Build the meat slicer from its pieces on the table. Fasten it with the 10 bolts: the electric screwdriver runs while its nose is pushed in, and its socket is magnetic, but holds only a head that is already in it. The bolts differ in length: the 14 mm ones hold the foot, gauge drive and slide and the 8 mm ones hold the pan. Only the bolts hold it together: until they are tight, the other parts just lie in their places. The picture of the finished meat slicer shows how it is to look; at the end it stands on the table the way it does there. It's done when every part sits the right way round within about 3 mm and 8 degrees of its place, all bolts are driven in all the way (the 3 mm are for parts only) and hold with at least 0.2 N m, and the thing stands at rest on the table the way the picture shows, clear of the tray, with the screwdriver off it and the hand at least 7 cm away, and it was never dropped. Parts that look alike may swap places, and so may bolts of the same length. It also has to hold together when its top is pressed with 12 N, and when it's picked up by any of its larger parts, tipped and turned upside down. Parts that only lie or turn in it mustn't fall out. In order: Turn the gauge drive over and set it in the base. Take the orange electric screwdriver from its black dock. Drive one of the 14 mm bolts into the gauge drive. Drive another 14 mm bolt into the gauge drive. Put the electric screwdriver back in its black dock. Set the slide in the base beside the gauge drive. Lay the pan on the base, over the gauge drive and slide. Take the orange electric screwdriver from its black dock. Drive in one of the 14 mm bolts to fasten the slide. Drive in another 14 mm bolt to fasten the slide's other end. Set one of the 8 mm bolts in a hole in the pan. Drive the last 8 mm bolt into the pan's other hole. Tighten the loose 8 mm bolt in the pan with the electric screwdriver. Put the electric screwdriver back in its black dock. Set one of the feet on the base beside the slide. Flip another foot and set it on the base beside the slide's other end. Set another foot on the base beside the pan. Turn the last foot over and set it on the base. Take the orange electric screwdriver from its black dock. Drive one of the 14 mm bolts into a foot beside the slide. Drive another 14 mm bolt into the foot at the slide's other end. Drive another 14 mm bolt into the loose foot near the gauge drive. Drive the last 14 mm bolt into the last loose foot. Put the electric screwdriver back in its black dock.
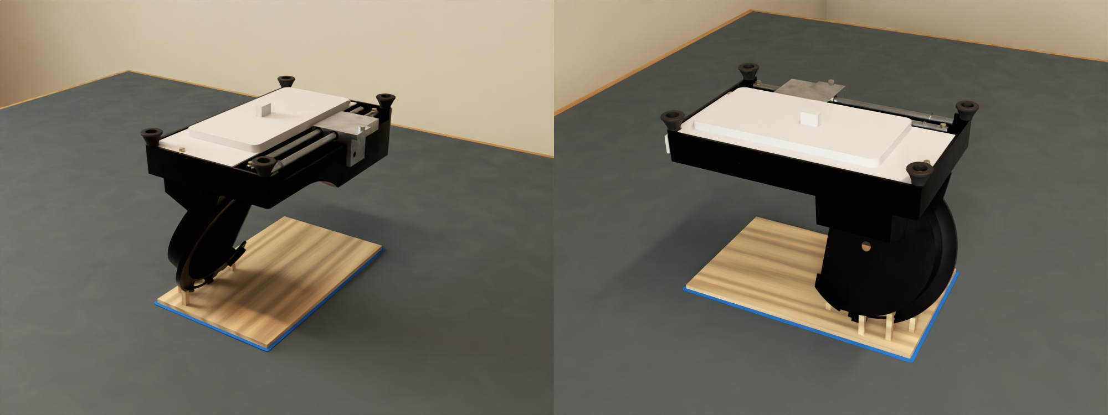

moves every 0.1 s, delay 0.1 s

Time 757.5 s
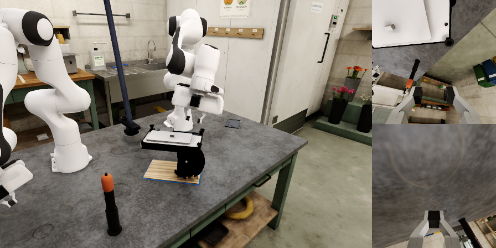C525 R352652398540591505561470573000e359506450 L505586444474589462592511462037e499504574

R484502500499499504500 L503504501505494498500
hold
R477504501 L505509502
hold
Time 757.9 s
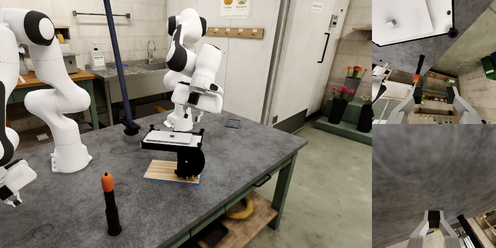C525 R351652398540592505561470573000e358506449 L506586444475589462593511464037e499504573

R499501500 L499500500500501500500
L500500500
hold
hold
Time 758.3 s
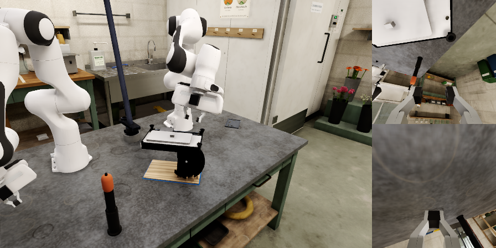C525 R351652398539592505561470573000e358506449 L506586444475589463593511464037e499504573

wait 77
R499499500
R496499500500500501500 L499499500498502501500
R491498500499501503529 L498498499496504501500
R481497502499502506500 L495496498492508502500
R472495503499503509500 L492495498489512503500
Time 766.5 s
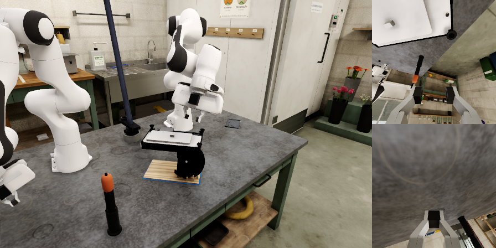C525 R347651399535594504563474573000e357505451 L504585443470586459590510457037e499504574

R464494503499503511500 L490494497486515505500
R458493503499503513500 L489494497484516506500
R456493504498504514500 L488494497483517506500
R457492503498504514500 L488494497483517505500
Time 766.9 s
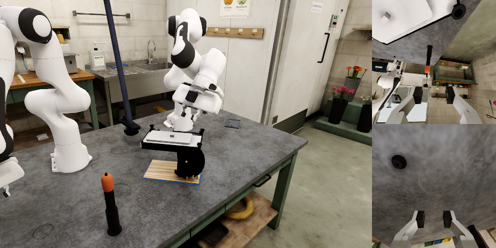C525 R330648401518598501571486570029e353504456 L500583442453573450576505435037e499504574

R460492503499503513500 L489494497483517505500
R464493503499503512500 L489493498483517505500
R474495502499502509500 L489493498483518506500
R485496501499502505500 L489492497483518506500
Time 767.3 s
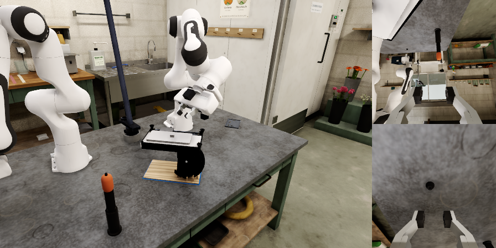C525 R315645403502600500575498567029e350503459 L495580442434555449557492418037e501504573

R493498500 L490493497483518506500
R497499500499500501500 L488492498483518506500
L490493499485516506500
L491494499487514505500
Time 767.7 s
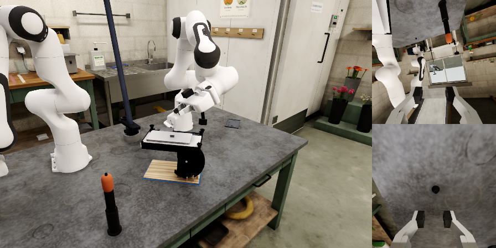C525 R314645403499600499575501566029e349503460 L490576441418537457536476410037e505506568

L494496499490511504500
L495497499494507503500
L499499500497503501500
L499500500
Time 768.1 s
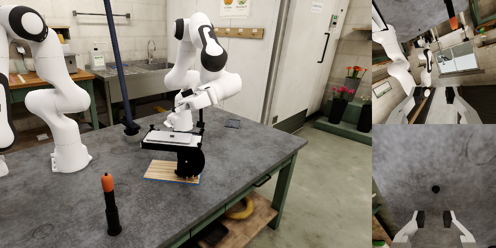C525 R314645403499600499575501566029e349503460 L488575441412529463527467409037e508508565

hold
L500500500
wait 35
R500502500
R501506500
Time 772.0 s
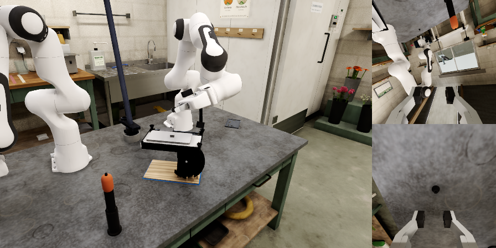C525 R314645403500600499575501566029e349503460 L488575441412529463527467409037e508508565

R502513500501500500500
R501522499
R501529499
R502530500
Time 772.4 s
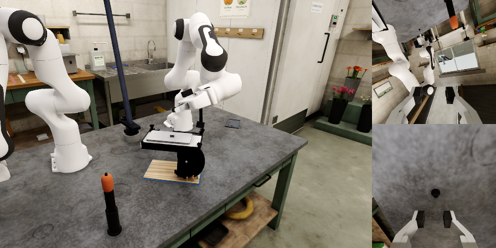C525 R314653402500600500575500566029e352507446 L488575441412529463527467409037e508508565

R502526500
R501520501
R501514501
R501508500
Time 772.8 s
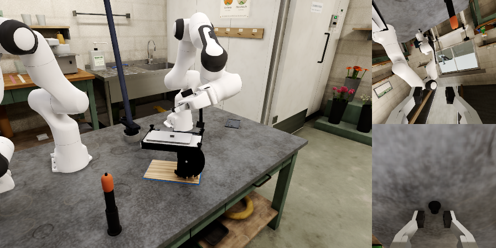C525 R315662403500600500575500566029e349513436 L488575441412529463527467410037e508508565

R500504500
hold
R500500500
R500500499501500500491
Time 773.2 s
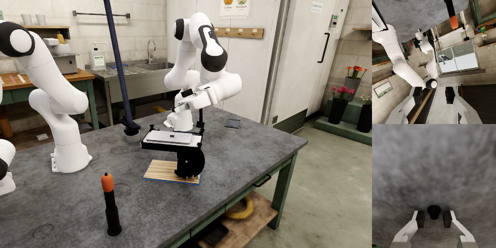C525 R315664403500600500575500566029e348514435 L488575441412529463527467409037e508508565

R500500500
R500500500500500500492
R500499500500500500492
R500500500500500500492
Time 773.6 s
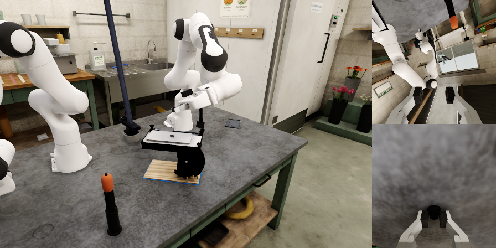C525 R315663403500600501575500566016e349514435 L488575441412529463527467409037e508508565

hold
R500500501500500500493
R500500500
hold
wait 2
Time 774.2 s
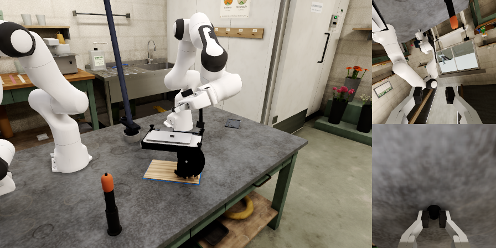C525 R315664403500600501575500566015e349514435 L488575441412529463527467409037e508508565

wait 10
R500499500
R500495500
R500490500
R500483499
R501477499500500499500
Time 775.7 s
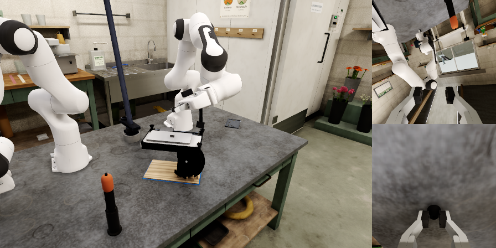C525 R315660403500600501575500566015e351511439 L488575441412529463527468409037e508508565

R510472501502500494500
R521470504505500489500
R533470508508500484500
R541470511510500480500
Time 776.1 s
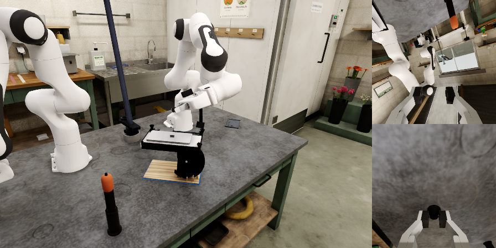C525 R323647404514599506574485565015e351503457 L488575441412529463527468409037e508508565

R546471513510499477500
R546472513511499477500
R545472512511500477500
R544472510510500477500
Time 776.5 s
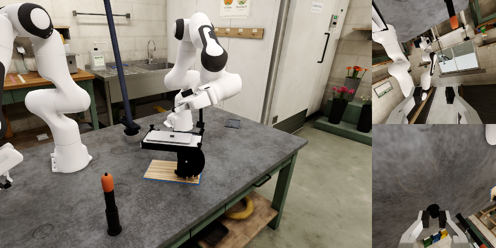C525 R342635408544588519564454561015e348501472 L488575441412529463527468409037e508508565

R546472510510500477500
R548472511510500477500
R548472511510500478500
R548473512510500478500
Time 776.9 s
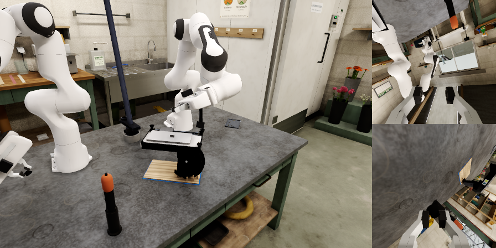C525 R362624412569566529545429554015e347501476 L488575441412529463527467409037e508508565

R548474512510500479500
R548476512509500479500
R547477512508500481500
R546477513508501482500
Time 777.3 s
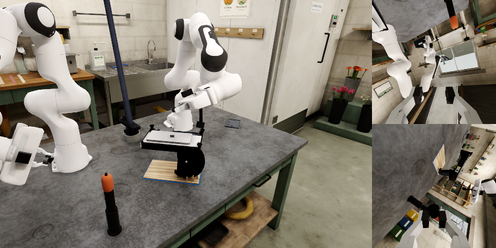C525 R383613417584540537522413544015e348501475 L488575441412529463527468409037e508508565

R547478512508501483500
R548479511507501484500
R550480511507501485500
R550479510506501486500
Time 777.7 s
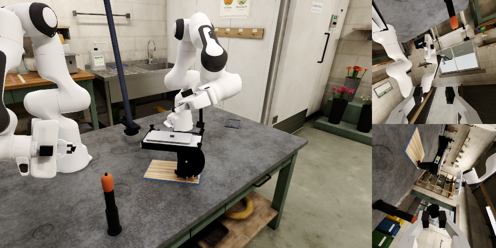C525 R403604421591516539501407536015e350501473 L488575441412529463527467409037e508508565

R551479511506501487500
R550478511505501488500
R548479511505501489500
R547481510504501490500
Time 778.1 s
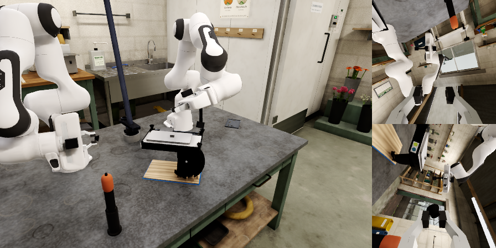C525 R424594425592497540484405529015e353501472 L488575441412529463527467409037e508508565

R548482510504502491500
R549483511504502492500
R551485512503501493500
R552487512503501494500
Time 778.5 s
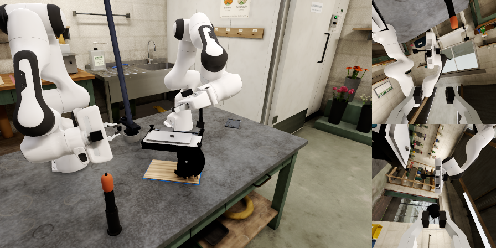C525 R445587429590484540473407524015e359501470 L488575441412529463527468409037e508508565

R553486510503502494500
R552486509503502494500
R547489509502501495500
R540493509502501496500
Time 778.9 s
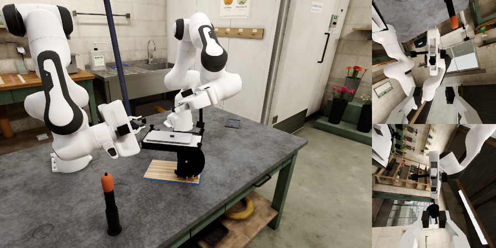C525 R466581432589475539465409521015e368501467 L488575441412529463527468409037e508508565

R529496507
R519498505501502498500
R510499502
hold
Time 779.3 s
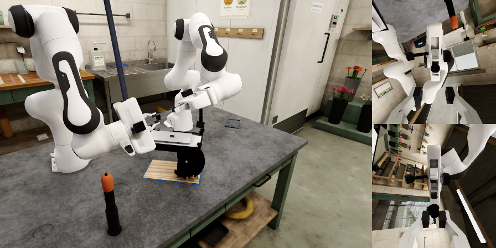C525 R475580434588472538462410520015e372502466 L488575441412529463527468409037e508508565

hold
hold
hold
hold
hold
hold
R500500500
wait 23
L498501499
L494502496501501501500
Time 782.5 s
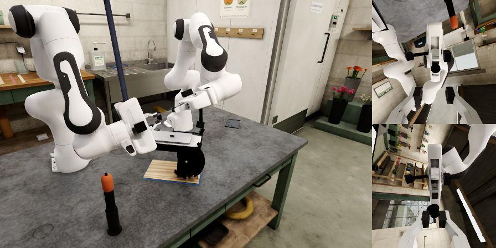C525 R475580434588472537462410520015e372502466 L488575441412529463527467409037e508508565

L487504491501502501500
L480507487501502500500
L476508486501502500500
L479507489
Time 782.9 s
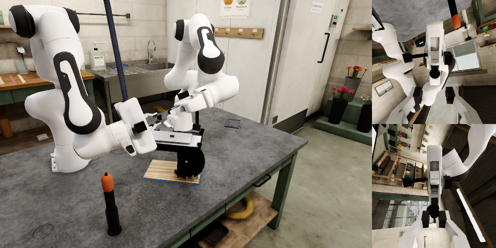C525 R475580434588472537463410520015e372502466 L481577437411530466525469408037e508511560

L485505492
L490502495
L496501497
L500501499
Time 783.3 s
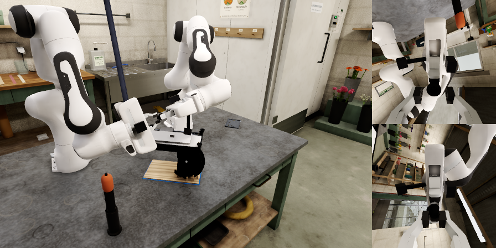C525 R475580434588472537462410520015e372502466 L475579434411529466525469408037e508512558

hold
L500500501500500500491
L500500500
L500500500
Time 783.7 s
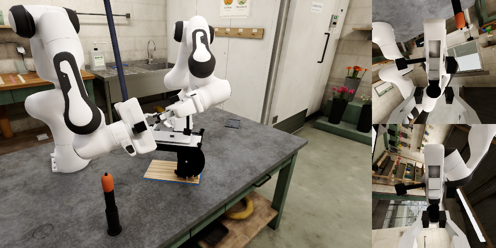C525 R475580434588472537462410520015e372502466 L475579434411529466525469408028e508512558

L500500500500500500491
hold
L500500500500500500492
hold
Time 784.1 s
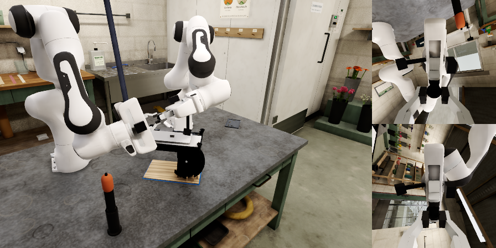C525 R475580434588472537462410520015e372502466 L475579434411529466525469408022e508512558

L500500500500500500492
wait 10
R500500500500500500514
hold
hold
hold
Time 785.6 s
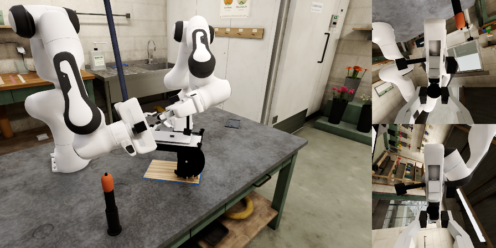C525 R475580434588472537462410520029e372502466 L475579434411529466525469408022e508512558

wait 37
R499501500
R496502498
R491503495
R484505492500499501500 L502499500
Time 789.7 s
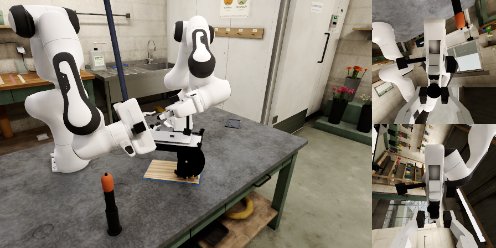C525 R473580433588472537463410520029e372502466 L475579434411529466525469408022e508512558

R479505489498499502527 L504499502
R479503485494498506500 L508498505501500499500
R482499483490496510500 L508499508502500497500
R486496480486494514500 L504503509503499492500
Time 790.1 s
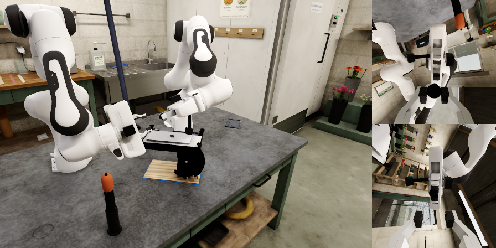C525 R464582428589482542470408526050e367501467 L478579436411532466524470408022e507511560

R488497479483494517500 L496510511506499487500
R490497477481493518500 L486516512509500482500
R490499477480493519500 L481520511511499478500
R490502477480493519500 L478523511512499476500
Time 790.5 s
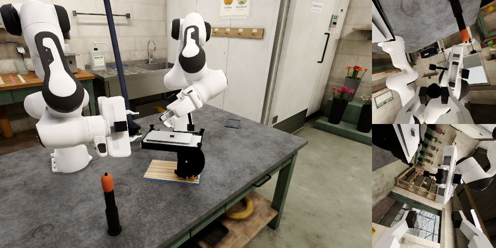C525 R459581419585517550491412546056e360500472 L474585441422555470519475405022e502508564

R490503477480494518500 L478523511512499475500
R490505477481494519500 L478523512511499476500
R490505478481493519500 L478522513510499476500
R491507478481493519500 L479521513510499476500
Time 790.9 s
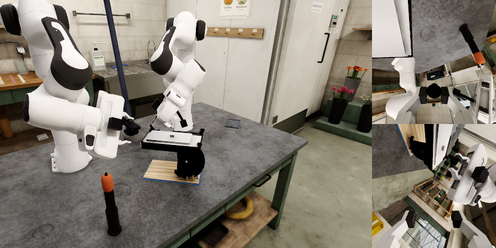C525 R454583410570553548509427568056e359500474 L466595446447582480513484402022e496507566

R491509478481493519500 L479519513511499476500
R490509477480493519500 L479519512511499476500
R489510476480493519500 L480520512511499477500
R489512475481493518500 L481519512510500479500
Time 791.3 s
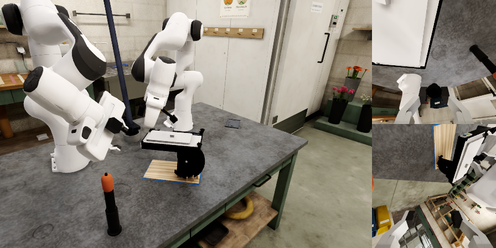C525 R449587400547581536519451585056e361500473 L457603452478597492511494401022e492508563

R490516477481493519500 L484516511509500482500
R490517477481494519500 L489510508506500486500
R490518477481494519500 L494505505504500492500
R490519478482494517500 L497502502502500497500
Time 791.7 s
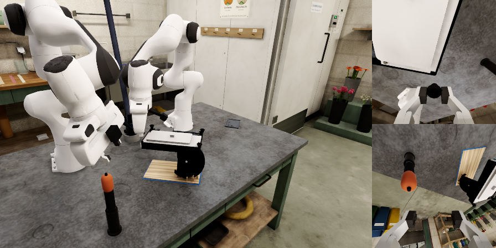C525 R443595390518597516520480596056e365501470 L452608456499600500510501401022e489510560

R493517482485494515500
R495514487489496511500
R498509492493497507500
R499505497496498503500
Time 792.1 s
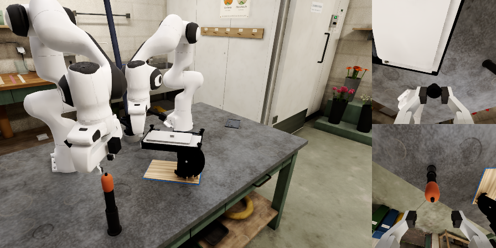C525 R440601384501600501515499599056e369501468 L452608456500600501510501401022e489510560

hold
hold
hold
R500500500
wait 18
L500502500
L501506500499499499500
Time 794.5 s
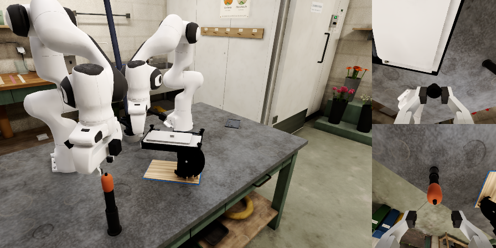C525 R440601384500600499515500599056e369501468 L452608456500600501510501401022e489510560

L501510500
L501513500
L502512501
L501509501
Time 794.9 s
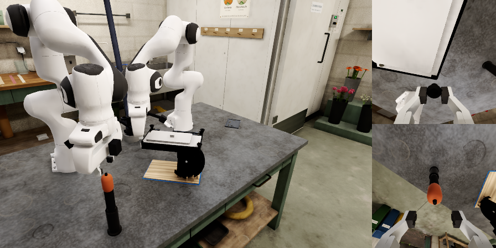C525 R440601384500600499515500599056e369501468 L453612456500600500511500401022e489511558

L501505500
L501504500
L501503500
L500502499
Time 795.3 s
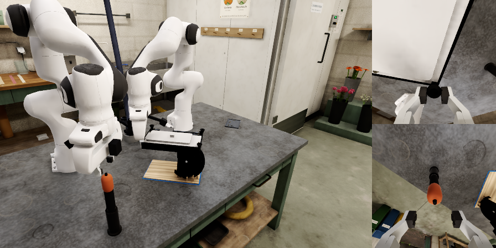C525 R440601384500600499515500599056e369501468 L453615456500600500511500401022e489511557

hold
hold
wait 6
L499500499500500501500
hold
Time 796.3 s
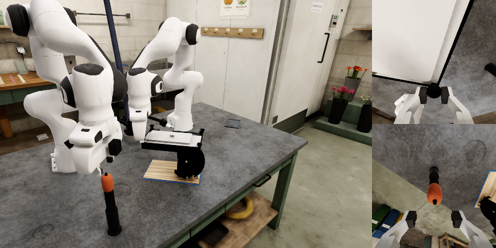C525 R440601384500600499515500599056e369501468 L453615456500600500511500401022e489511557

L499499499499500501500
hold
hold
hold
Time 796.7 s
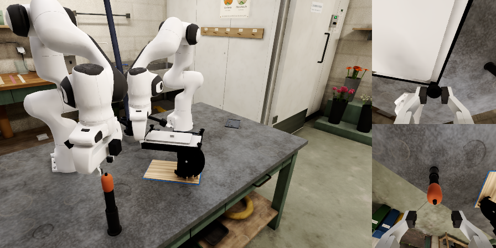C525 R440601384500600499515500599056e369501468 L453615455499600500511500401022e489511557

L500501500
hold
L500501500
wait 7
L500500500501500500500
L500500501501500499500
L500499501
hold
